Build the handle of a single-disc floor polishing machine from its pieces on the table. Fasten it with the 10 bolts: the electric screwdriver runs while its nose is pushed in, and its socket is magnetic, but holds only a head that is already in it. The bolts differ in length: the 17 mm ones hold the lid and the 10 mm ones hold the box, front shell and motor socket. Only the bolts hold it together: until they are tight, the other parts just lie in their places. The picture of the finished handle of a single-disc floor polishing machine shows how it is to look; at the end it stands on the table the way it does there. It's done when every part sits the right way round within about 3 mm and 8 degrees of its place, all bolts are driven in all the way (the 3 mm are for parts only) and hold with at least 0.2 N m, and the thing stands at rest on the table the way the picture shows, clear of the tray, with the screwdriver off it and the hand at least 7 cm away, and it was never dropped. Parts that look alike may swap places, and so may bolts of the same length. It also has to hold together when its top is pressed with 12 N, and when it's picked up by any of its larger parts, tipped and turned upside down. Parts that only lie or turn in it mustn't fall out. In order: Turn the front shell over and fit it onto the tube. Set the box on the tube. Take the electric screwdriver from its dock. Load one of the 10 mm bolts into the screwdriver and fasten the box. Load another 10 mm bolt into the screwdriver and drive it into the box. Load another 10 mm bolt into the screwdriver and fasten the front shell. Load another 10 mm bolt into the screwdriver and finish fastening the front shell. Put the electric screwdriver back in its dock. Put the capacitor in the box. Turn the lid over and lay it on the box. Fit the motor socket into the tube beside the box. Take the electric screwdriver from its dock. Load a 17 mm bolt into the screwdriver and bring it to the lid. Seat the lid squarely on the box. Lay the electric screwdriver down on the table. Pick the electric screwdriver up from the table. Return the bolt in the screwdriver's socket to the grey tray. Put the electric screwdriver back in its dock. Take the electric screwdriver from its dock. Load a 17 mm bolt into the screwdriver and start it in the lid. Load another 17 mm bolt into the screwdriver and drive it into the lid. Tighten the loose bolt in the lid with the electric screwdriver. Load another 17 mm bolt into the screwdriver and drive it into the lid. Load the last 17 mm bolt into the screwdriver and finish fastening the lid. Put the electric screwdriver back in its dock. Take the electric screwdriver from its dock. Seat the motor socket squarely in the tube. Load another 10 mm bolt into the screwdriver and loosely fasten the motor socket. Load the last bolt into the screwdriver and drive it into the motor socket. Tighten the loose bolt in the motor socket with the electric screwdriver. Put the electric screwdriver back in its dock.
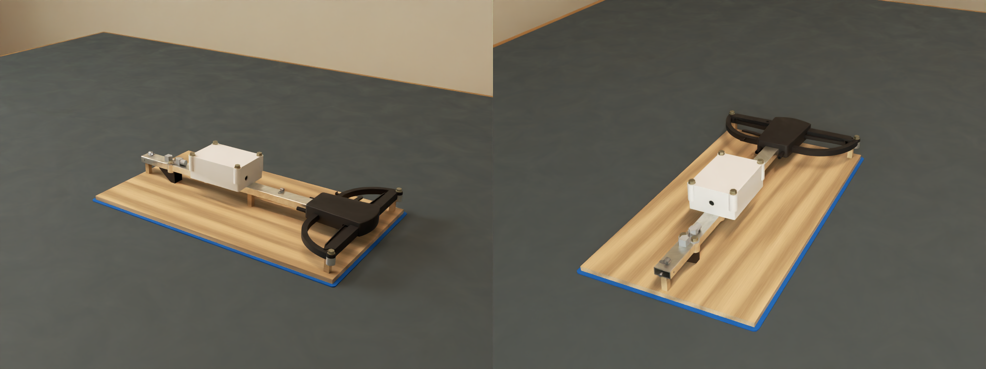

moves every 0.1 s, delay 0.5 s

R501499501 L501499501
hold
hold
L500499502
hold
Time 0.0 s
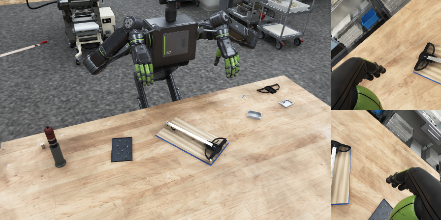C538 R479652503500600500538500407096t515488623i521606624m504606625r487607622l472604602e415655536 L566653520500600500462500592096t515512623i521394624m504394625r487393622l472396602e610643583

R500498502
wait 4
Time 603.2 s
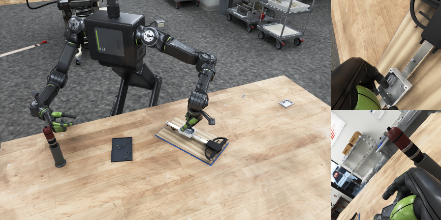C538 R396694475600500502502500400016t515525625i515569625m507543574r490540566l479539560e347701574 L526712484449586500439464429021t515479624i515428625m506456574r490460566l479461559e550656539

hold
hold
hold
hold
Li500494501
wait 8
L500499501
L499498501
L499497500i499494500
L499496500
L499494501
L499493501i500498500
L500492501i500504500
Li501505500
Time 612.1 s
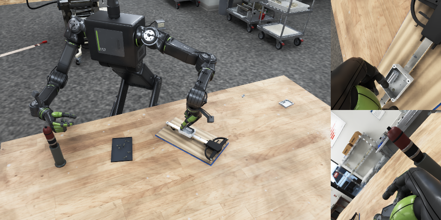C538 R396694475600500502502500400016t515525625i515569625m507543574r490540566l479539560e347702574 L524705482449586501437464431021t515479624i515428626m506456574r490460566l479461559e549653537

Re499499499 L504491505
L501497502500499500500e501496501
Re499503499
Le500497499
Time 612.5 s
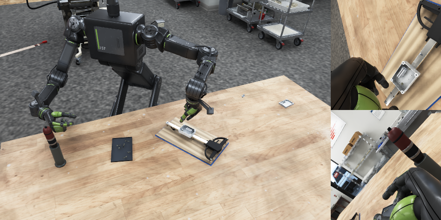C538 R396695475600500502502500400016t515525625i515569625m507543574r490540566l479539560e347701574 L525694482449586501438464430021t515479624i515428626m506456574r490460566l479461559e550644537

L499500502
hold
hold
B500500501
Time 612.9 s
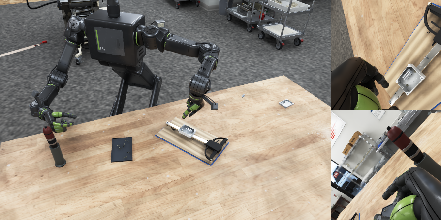C538 R396694475600500502502500400016t515525625i515569625m507543574r490540566l479539560e347700574 L526692483449586500440464429021t515479624i515428626m506456574r490460566l479461559e551642538

B499502508
B497506520
B496509532
B494512543
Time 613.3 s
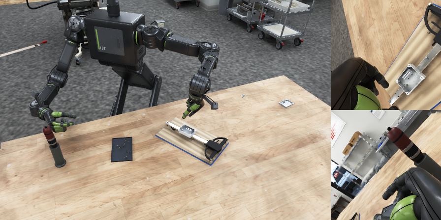C538 R396694475600500502502500400016t515525625i515569625m507543574r490540566l479539560e347700574 L526692483449586500440464429021t515479624i515428626m506456574r490460566l479461559e551641538

B493515554
B491517563
B490518569
B489520574
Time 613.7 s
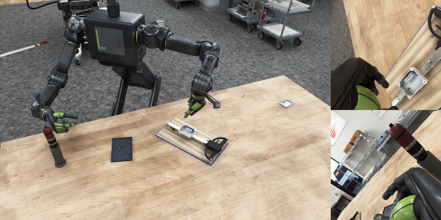C538 R402694474600500506506500400016t515525625i515569625m507543574r490540566l479539560e351700570 L532692487449586498442464427021t515479624i515428626m506456574r490460566l479461559e557641545

B489521577
B489521578
B489520577
B490520574
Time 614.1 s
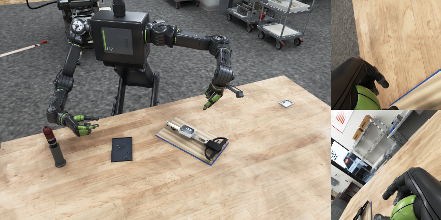C538 R437694472597500525525500403016t515525625i515569625m507543574r490540566l479539560e367700557 L562692510450586488458464417021t515479624i515428626m506456574r490460566l479461559e573641570

B490518568
B491517561
B493514552
B495511542
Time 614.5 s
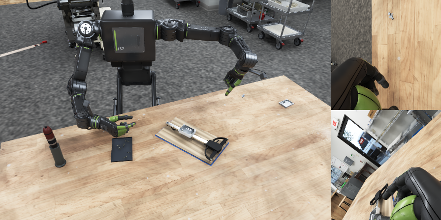C538 R477694479588500547547500412016t515525625i515569625m507543574r490540566l479539560e389700545 L590692544454586477478464409021t515479624i515428626m506456574r490460566l479461559e587641605

B496508530
B498505518
B499504507
B501510501
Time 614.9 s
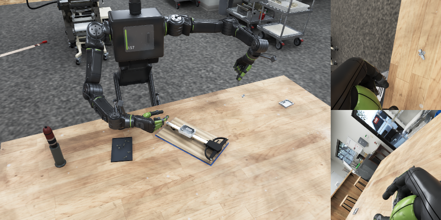C538 R507694491578500562562500422016t515525625i515569625m507543574r490540566l479539560e409700540 L606692576459586469495464407021t515479624i515428626m506456574r490460566l479461559e593641635

B502523499
B503536499
B504545500
B504547500
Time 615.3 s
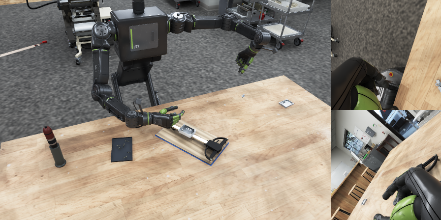C538 R517694496574500567567500426016t515525625i515569625m507543574r490540566l479539560e416700538 L610692587461586466501464407021t515479624i515428626m506456574r490460566l479461559e593641645

B504544500
B503535500
B502522500
hold
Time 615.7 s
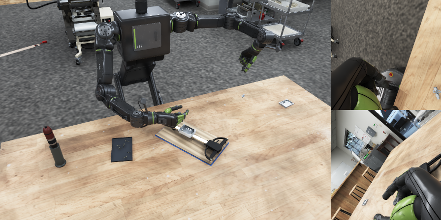C538 R530694499574500567567500426016t515525625i515569625m507543574r490540566l479539560e429700543 L623692590461586467501464407021t515479624i515428626m506456574r490460566l479461559e606641649

hold
hold
hold
hold
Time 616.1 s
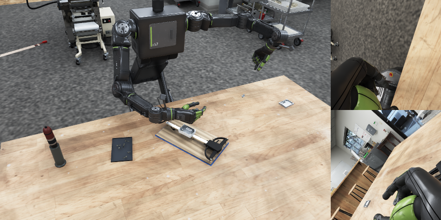C538 R545694504574500567567500426016t515525625i515569625m507543574r490540566l479539560e443700547 L638693595461586467501464407021t515479624i515428626m506456574r490460566l479461559e621641654

hold
hold
hold
hold
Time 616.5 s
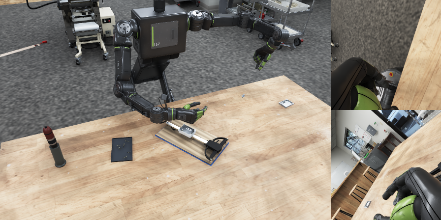C538 R544694504574500567567500426016t515525625i515569625m507543574r490540566l479539560e443700547 L637692595462586467501464407021t515479624i515428626m506456574r490460566l479461559e621641653

hold
hold
Lt500503501i500496501m500500503
Lt500512502i502487502m499497520
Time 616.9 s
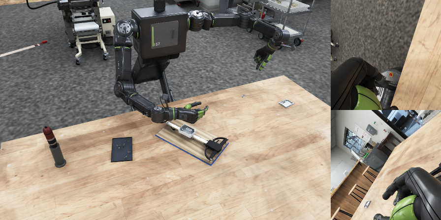C538 R545694504574500567567500426016t515525625i515569625m507543574r490540566l479539560e444700547 L638692595461586467501464407021t515479624i515428626m506456574r490460566l479461559e621641653

Lt500524501i505475501m498475542
Lt500527498i506476498m499448544
Lt500521496i506481496m501448527
Lt500511497m502464508
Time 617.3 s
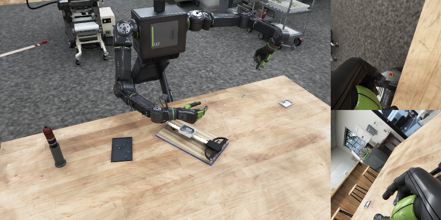C538 R545694504574500567567500426016t515525625i515569625m507543574r490540566l479539560e443700547 L638692595461586467501464407022t515479624i515428626m506456575r490460566l479461559e621641653

Lm501483500
hold
hold
hold
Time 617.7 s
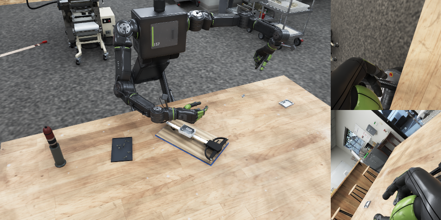C538 R545694504574500567567500426016t515525625i515569625m507543574r490540566l479539560e443700547 L638692595461586467501464407078t515505625i521403627m505420623r490460566l479461559e621641653

Lm500499500
hold
Li501496499
hold
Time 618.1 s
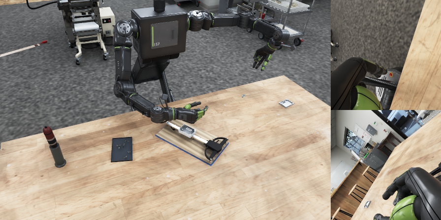C538 R545694504574500567567500426016t515525625i515569625m507543574r490540566l479539560e443700547 L638692595461586467501464407096t515512623i523398626m506394625r490460566l479461559e621641653

hold
hold
hold
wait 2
Le500496500
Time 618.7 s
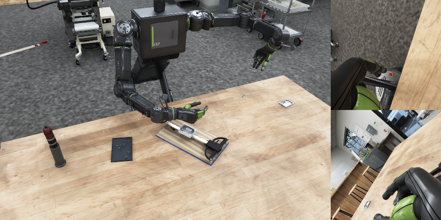C538 R545694504574500567567500426016t515525625i515569625m507543574r490540566l479539560e443700547 L638692595461586467501464407096t515512623i524394624m506394625r490460566l479461559e621641653

hold
Le500493500
Re500504499
Le500493499
Re499505498
Le500487500
Re499505499
